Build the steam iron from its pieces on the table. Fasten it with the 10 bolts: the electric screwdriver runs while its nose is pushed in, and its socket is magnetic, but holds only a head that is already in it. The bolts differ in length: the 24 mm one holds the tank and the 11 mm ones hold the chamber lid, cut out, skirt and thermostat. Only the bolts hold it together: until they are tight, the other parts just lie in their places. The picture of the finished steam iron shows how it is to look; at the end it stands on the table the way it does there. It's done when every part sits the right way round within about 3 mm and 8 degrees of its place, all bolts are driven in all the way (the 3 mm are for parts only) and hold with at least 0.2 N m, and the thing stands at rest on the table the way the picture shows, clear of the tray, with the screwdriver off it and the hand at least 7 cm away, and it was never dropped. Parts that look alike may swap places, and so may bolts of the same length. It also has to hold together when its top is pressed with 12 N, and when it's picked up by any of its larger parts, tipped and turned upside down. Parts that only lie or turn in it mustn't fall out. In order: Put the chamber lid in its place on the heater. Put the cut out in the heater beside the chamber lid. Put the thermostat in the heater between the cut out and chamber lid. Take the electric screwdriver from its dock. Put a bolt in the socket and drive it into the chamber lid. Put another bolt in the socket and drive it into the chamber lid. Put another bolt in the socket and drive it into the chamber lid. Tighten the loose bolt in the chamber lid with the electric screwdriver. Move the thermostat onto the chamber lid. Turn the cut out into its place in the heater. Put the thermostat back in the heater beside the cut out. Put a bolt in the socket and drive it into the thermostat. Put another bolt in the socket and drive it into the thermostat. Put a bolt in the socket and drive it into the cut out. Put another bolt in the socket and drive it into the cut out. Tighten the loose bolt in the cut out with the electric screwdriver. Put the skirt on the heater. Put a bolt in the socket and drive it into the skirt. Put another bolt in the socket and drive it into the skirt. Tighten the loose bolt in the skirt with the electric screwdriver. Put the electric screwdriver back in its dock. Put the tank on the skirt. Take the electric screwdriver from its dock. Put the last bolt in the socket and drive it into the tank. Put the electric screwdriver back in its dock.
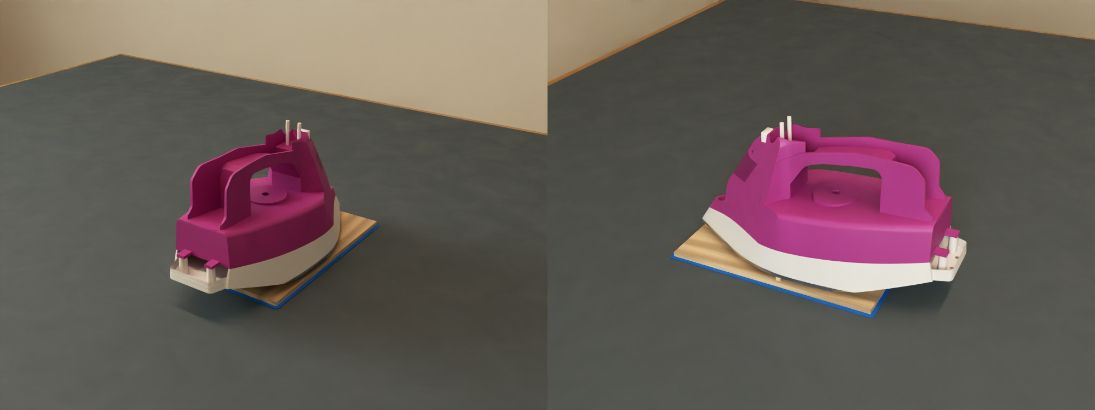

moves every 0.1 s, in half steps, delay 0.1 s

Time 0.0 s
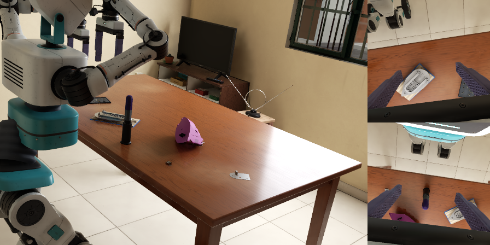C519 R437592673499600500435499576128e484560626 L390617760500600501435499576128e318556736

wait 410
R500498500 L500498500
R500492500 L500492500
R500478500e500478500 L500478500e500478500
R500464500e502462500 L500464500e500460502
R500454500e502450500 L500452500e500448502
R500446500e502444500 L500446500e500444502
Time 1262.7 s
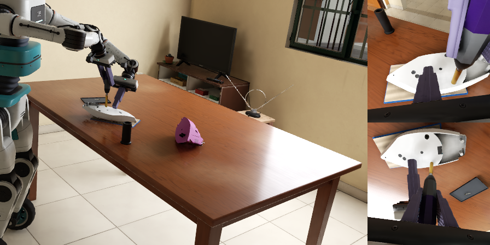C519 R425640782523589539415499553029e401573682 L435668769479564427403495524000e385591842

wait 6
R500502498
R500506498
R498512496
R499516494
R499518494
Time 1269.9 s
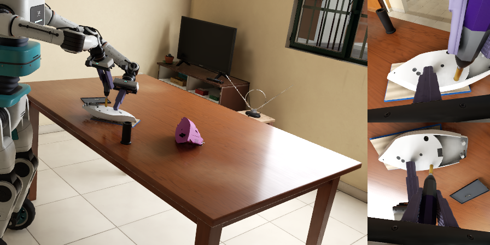C519 R425644782524588540415499553029e401575681 L436670770479562424403497524000e386594839

R502464504
R502470502
R502476502
R502478498 L491534507
R500480496 L491532507
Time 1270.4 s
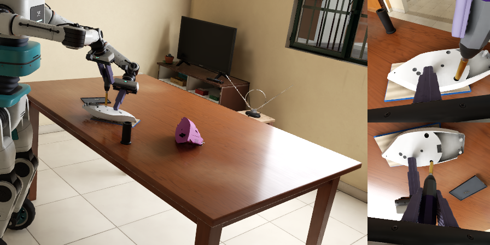C519 R425637782524589539415500553029e402571682 L436670770479562424403497524000e386594839

R502488498 L492522503
L492510499
L494496495
R500498500 L499486494
L502484496
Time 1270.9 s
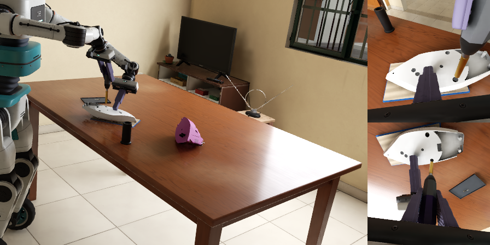C519 R425635782523589539415499553029e402570682 L435670769478564426403495524000e385592841

Le506488501
hold
hold
hold
hold
hold
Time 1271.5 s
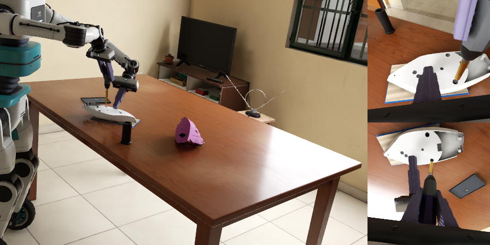C519 R425635782523589539415499553029e402569681 L436668769479564427403495524000e386590841

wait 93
R500494498 L500496502
R500490496500502500500 L502488504
R508482483500508502500 L503476512
R515478467497518506500 L504466518502500500500
R523478448495528508500 L508456529508496501500
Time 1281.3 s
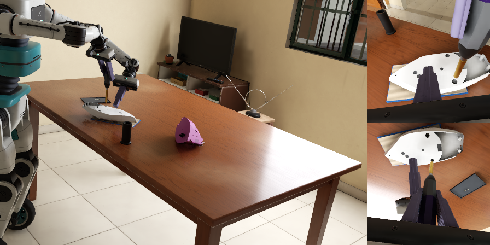C519 R426633780524589538416499555029e402568680 L436666770479565427403495524000e386589843

R526480430495536508500 L509452535514492501500
R531482416495542508500 L508450545520488500500
R534486409493548507500 L508450551528484500500
R534488409493548507500 L507454553532480501500
R533488415494546505500 L505458553532478499500
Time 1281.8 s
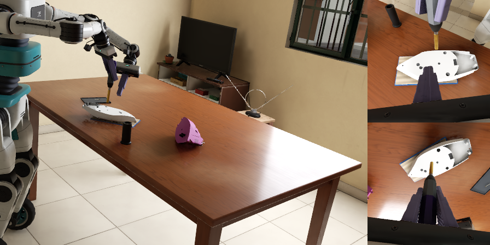C519 R433628761528593525441496581029e401564671 L438653781485576436401492514000e383576852

R533486417496546504500 L503458552532478497500
R533484417496546502500 L505456553530478497500
R534482413494548499500 L506458549528478498500
R536480409494550497500 L504462545526480498500e487450509
R534482411496548498500 L501470534520486498500
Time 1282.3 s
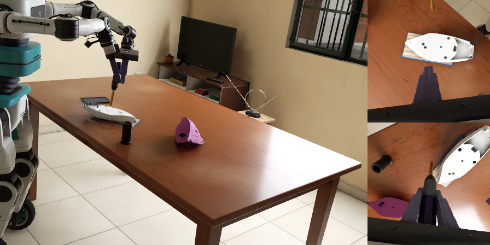C519 R442625737533594507482499598029e399560661 L440641796499591459401494490000e377560859

R532484410498546496500 L500482520512492497500
R534486409497548494500 L501494510506496499500
R536484405497550492500 L502496504502498500500
R534486409497548490500
R529490416497542490500
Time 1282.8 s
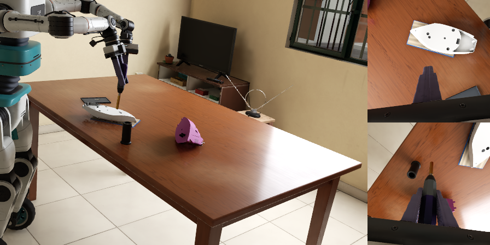C519 R451620712536593488528501596029e395557653 L440636801504595469402498482000e375555860

R526494430497536490500
R521498448499528492500
R513502467498518496500
R505504484500508498500
hold
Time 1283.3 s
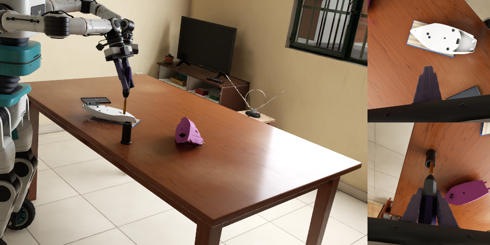C519 R458620695537589476555500583029e393557648 L440636801503595469402498482000e376554860

R500500500
hold
hold
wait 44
R504504496
R511512491
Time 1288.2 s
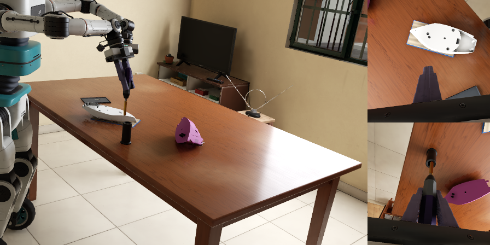C519 R458620695538589476556499583029e393557648 L440636801503595469402498482000e376555860

R517524485
R519534486
R513546491
R506554497
R502560500
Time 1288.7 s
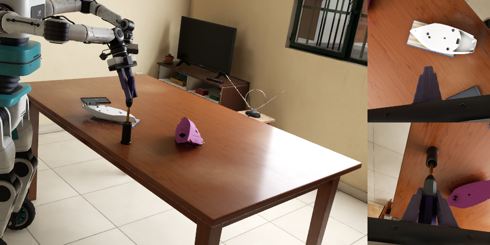C519 R462630692538589476556499583029e394561648 L440636801503595469402498482000e376555860

R502562502
R500558502
R498552500
R498538498
R498526498
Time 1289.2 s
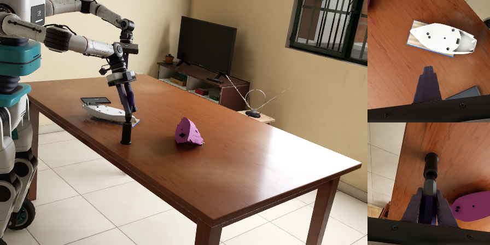C519 R462646692538589475556499583029e394569650 L440636801503595469402498482000e376554860

R500514500
R500508500
R500504500
hold
R502500498
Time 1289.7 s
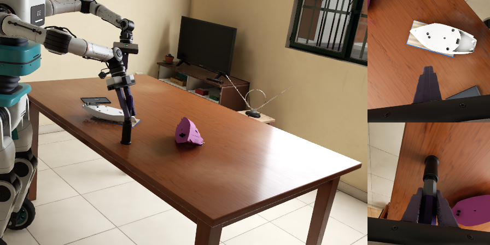C519 R462649692537590476556499583029e394571650 L440636801503595469402498482000e376554860

hold
hold
hold
R502500498
hold
R502500498498500498515
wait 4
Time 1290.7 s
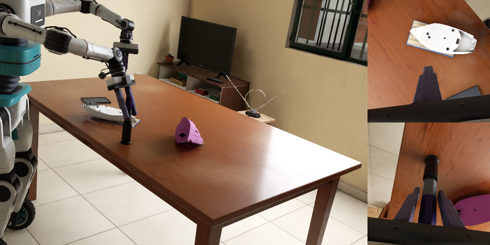C519 R462649691538589475556499583044e394571650 L440636801503595469402498482000e376555860

hold
R498496502
R492482505
R485466511
R481454512
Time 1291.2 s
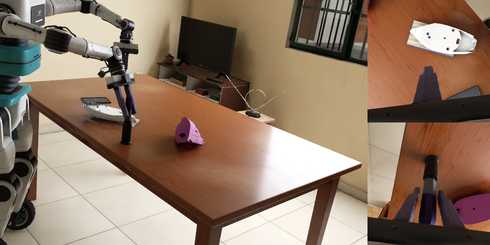C519 R461647692538589475556499583044e394571650 L440636801503595469402498482000e376555860

R479446514
R477440514
R479440514
R481452512
R485466509
